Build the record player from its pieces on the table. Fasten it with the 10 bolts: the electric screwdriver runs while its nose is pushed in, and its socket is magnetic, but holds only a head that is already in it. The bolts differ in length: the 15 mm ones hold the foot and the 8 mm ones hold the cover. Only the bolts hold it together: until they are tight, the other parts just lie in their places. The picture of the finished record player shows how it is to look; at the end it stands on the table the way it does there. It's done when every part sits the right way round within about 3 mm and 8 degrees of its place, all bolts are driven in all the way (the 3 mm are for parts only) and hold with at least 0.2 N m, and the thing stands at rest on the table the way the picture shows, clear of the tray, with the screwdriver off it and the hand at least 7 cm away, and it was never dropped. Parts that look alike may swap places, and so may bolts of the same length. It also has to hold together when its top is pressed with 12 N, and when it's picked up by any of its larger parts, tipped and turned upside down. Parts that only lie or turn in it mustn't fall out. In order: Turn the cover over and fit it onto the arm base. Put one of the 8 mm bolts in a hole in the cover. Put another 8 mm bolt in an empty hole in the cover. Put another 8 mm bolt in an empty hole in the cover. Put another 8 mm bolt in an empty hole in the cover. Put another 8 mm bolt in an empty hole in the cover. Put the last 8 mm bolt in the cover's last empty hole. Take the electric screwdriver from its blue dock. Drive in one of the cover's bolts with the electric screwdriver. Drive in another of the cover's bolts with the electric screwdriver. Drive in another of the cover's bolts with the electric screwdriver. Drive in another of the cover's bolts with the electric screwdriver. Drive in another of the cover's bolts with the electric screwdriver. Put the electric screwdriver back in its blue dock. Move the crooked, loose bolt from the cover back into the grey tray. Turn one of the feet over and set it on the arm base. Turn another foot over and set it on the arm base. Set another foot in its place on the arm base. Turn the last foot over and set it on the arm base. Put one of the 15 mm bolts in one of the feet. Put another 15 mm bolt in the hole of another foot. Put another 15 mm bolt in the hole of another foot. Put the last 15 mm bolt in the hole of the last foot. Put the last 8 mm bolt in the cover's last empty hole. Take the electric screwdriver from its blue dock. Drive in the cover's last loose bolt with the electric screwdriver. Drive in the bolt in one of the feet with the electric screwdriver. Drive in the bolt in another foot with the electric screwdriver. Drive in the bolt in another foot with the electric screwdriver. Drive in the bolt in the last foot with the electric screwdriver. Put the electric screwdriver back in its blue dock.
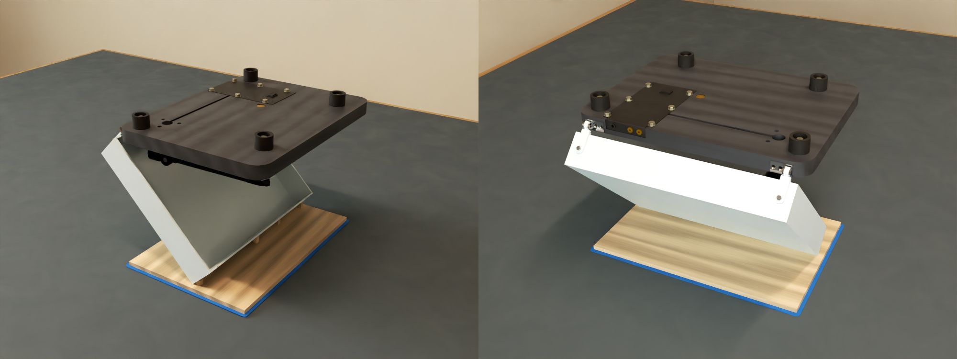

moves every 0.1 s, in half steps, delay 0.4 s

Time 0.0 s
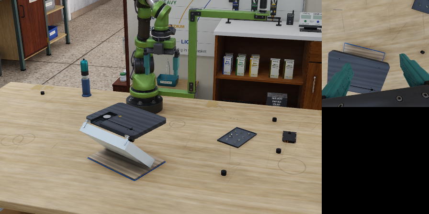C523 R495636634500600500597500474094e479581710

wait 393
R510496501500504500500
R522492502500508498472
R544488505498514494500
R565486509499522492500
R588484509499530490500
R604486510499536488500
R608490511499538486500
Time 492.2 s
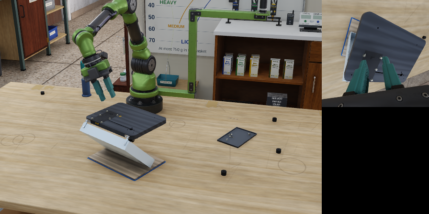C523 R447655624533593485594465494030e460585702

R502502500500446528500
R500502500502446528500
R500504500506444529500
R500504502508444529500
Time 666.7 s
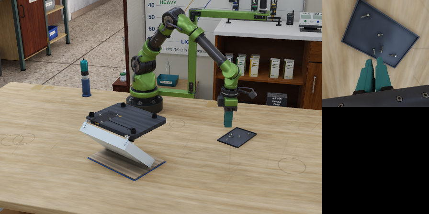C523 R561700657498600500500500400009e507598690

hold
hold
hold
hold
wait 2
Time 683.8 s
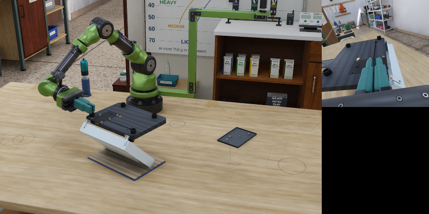C523 R433661615581516443442502419006e436605685

R496492502
R494484506
R491480507
R489480507
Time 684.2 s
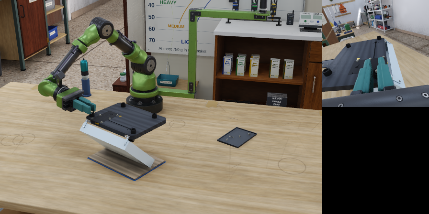C523 R433661615581516443442502419014e436605685

R492488503
hold
R500500500
hold
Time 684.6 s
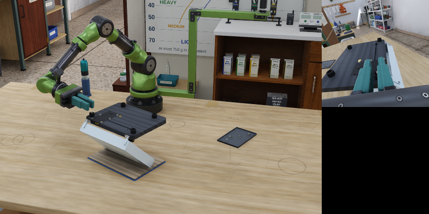C523 R432658616580516443442502419014e437604686

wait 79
R504494502498500502500
R510486503496498506496
R524476504491496515500
R540470507486494525500
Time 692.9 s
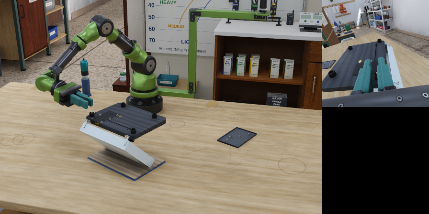C523 R431657616581516443442502419014e436604687

R553470510479490534506
R563474515472486544500
R571480518468482550500
R577486518468480552500
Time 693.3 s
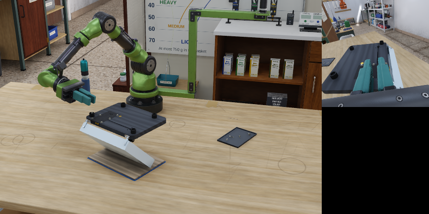C523 R435653617580519443444494418010e439601689

R581494516470478550500
R583498517472476550500
R583500519472472550500
R583500519472470550500
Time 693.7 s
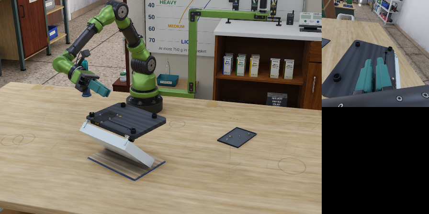C523 R449648620577534446460460418010e451590697

R585502519474468548500
R585506521476466546500
R587508521476464544500
R589510521476462544500
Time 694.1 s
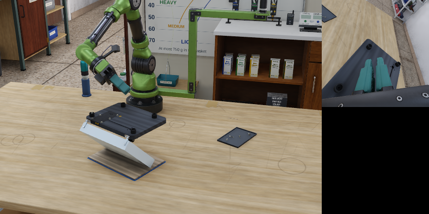C523 R467648624571551451496433425010e463583708

R587510521478460544500
R585508521481458543500
R586512523483456541500
R586518523485456541500
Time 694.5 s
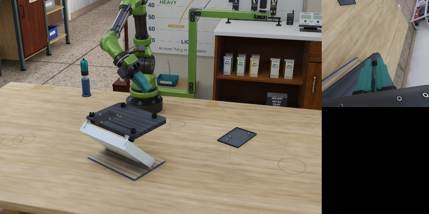C523 R486649628562566457538427444010e471580719

R587520521485454539500
R585520519487452539500
R587522521489450537500
R588526523491448535500
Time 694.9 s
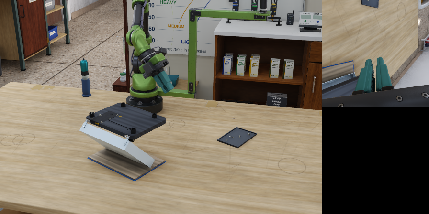C523 R504652633551579465574439472010e475579726

R589530521493448534500
R589532519495446532500
R587536519498444530500
R585542519500444530500
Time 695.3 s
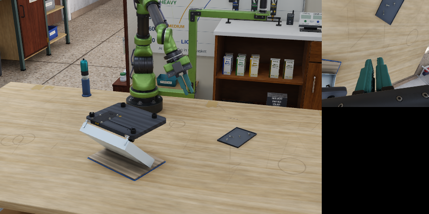C523 R523657637538589474592463508010e477579723

R581548518500444528500
R577554518502444526500
R573560518504446524500
R571568518506446523500
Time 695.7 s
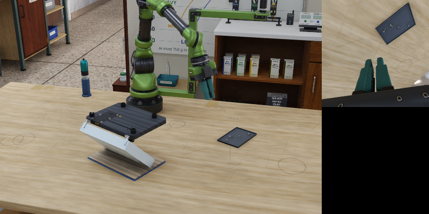C523 R542664642524596484587486547010e481582710

R565578517507454517500
R557586519507462513500
R543584513505472510500
R527576508502484506500
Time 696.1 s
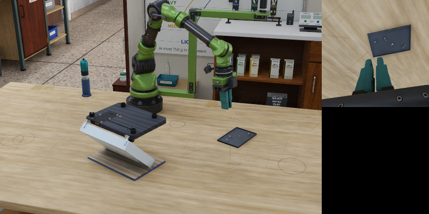C523 R559676646509599494562499579010e493590694

R516560503500492502500
R508540501
R504522500
R502508502
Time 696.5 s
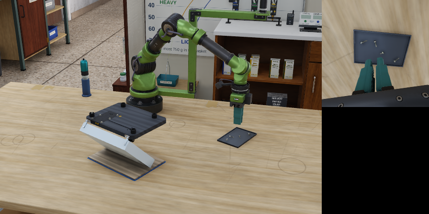C523 R570694649500600500539500592010e507603683

hold
hold
hold
hold
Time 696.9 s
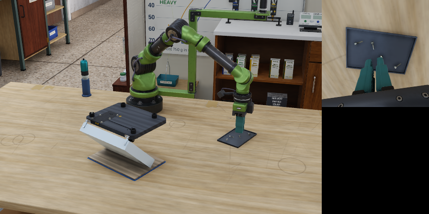C523 R572702649500600500537501593010e511607681

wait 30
R496502500
R490508503500498500500
R483516507502496500500
R475522512502494500500
R473526512500494500500
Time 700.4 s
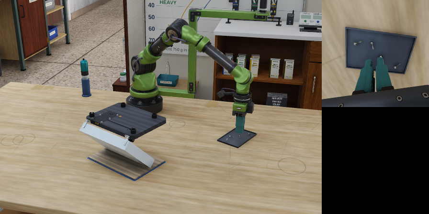C523 R572702649500600499537501593010e511607681

R479524508
R490520505500498500500
R496514502500498500500
R500508502
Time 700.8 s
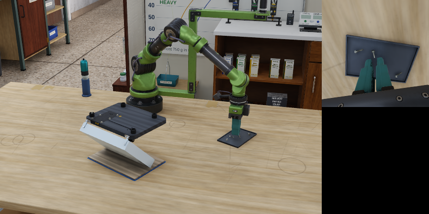C523 R567706651500600500534500594010e509607680

hold
R500500500
R500500500500500500490
R500500500
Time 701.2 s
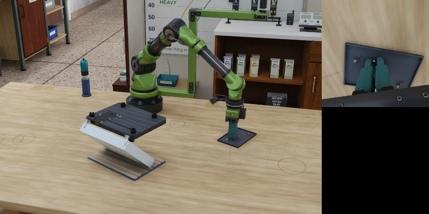C523 R565709652500600500533500594010e508607680

hold
hold
hold
hold
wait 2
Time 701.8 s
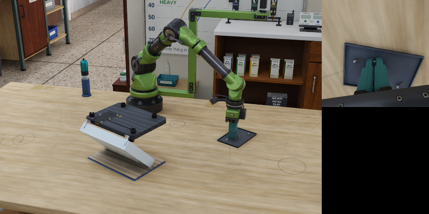C523 R565710652500600500533500594006e509607680

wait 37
R500498500
R500492498
R502486494
R511484485
R518488475
R520500470
R518510471
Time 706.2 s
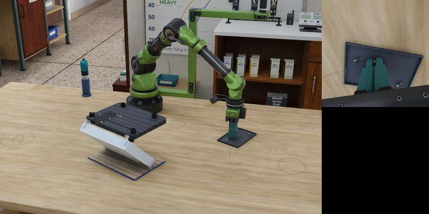C523 R566709652500600500533500595006e508607680

R514514481
R507514491
R502512496
R500506498
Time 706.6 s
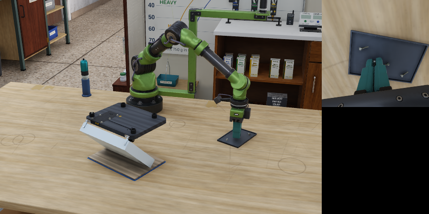C523 R569707647500600500533500595006e510609678

hold
R498504500500500500514
R498504500500500500509
hold
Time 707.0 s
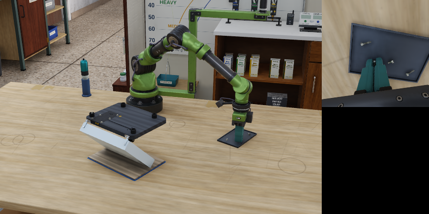C523 R571710645500600500533500595006e512613677

hold
hold
hold
hold
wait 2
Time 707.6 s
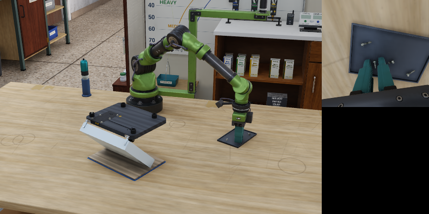C523 R570710644500600500533500595015e512613677

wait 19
R498500502
R492498503
R485498507500504500500
R481496509500508498500
R481498507498510498500
R488500505498508498500
hold
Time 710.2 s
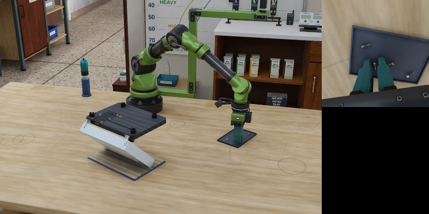C523 R569710645500600500533500594015e511612677

R498500500500502500500
hold
hold
hold
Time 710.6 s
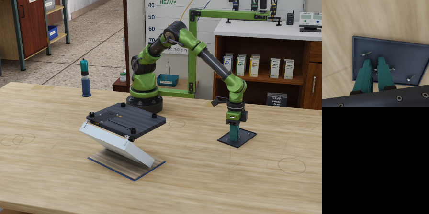C523 R566709646501600499539500592015e509609678

hold
hold
R498500500
hold
hold
R500500500500500500485
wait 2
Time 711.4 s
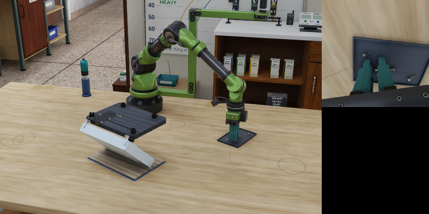C523 R566709646501600499539500592015e509609678

hold
hold
hold
hold
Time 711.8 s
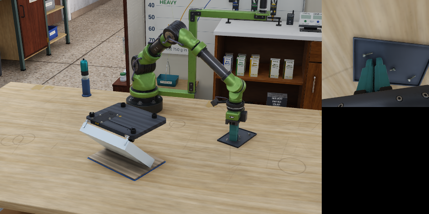C523 R566709646501600499539500592006e508609678

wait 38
R498498500
R498488500
R498472500
R496450500
R490428499500498504500
R480410498499496508500
R468400497497494514500
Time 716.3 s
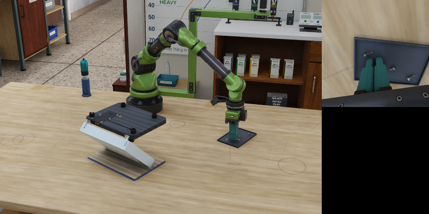C523 R565708646501600499539500592006e508608678

R454400496496492520500
R440406495494488524500
R426414492494486530500
R415422489495486536500
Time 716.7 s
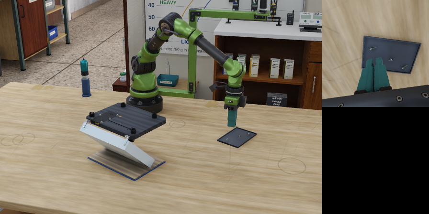C523 R562691646498600498537502593006e504601683

R405432488497484538500
R397440488497484540500
R391448489497484544500
R388456491498484546500
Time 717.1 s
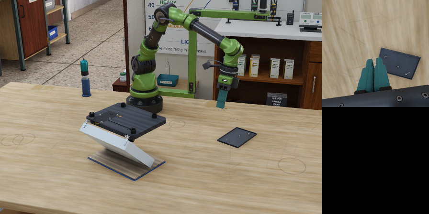C523 R548671645480598493527513595006e500593691

R386464493498484546500
R384470491500484546500
R381476488502484548500
R381484486502486548500
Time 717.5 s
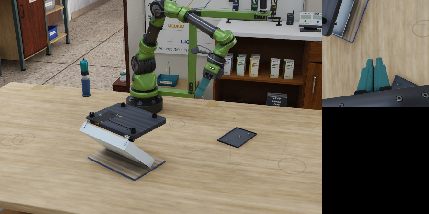C523 R526659642453587487511521597006e496589698

R383488489504488548500
R385492489506488549500
R385500489506490551500
R387506487506492549500
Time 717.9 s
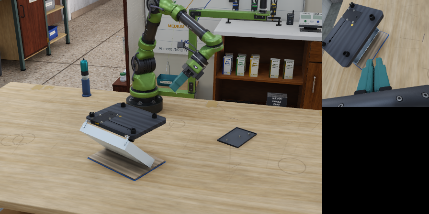C523 R501653641429568480492520598006e492585704

R397516488506492545500
R412522491505494539500
R436526495504496528500
R460526497503498516500
